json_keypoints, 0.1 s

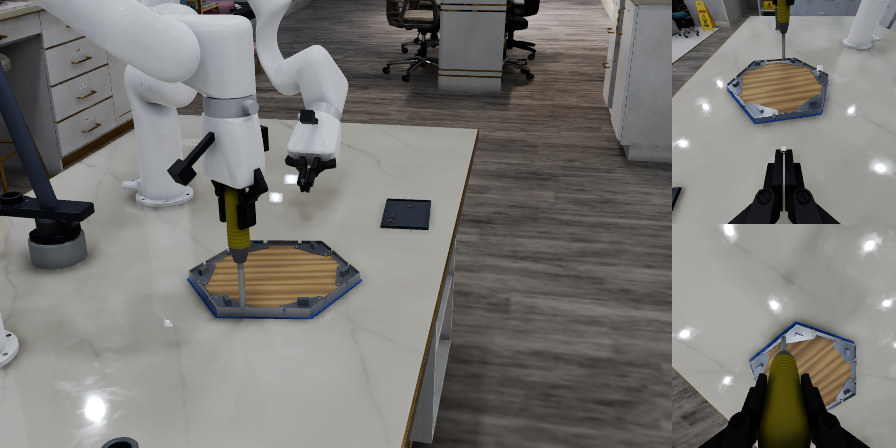R 412 -135 185, -1 0 -100, -86 51 1, 34. L 410 259 93, 0 -85 -52, -100 0 0, 2. Camera 814 -1153 620, -22 89 -39, 97 23 -2
{"right": {"points": [413.3, -135.1, 304.7, 435.8, -148.3, 184.5, 389.2, -120.8, 184.9]}, "left": {"points": [409.7, 361.2, 155.5, 398.8, 258.8, 93.0, 420.7, 258.8, 92.9]}}

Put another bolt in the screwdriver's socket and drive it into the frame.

{"right": {"points": [414.1, -134.5, 306.8, 422.2, -139.6, 186.8, 404.6, -129.2, 186.9]}, "left": {"points": [409.7, 361.2, 155.5, 399.7, 258.7, 93.0, 419.7, 258.8, 93.0]}}
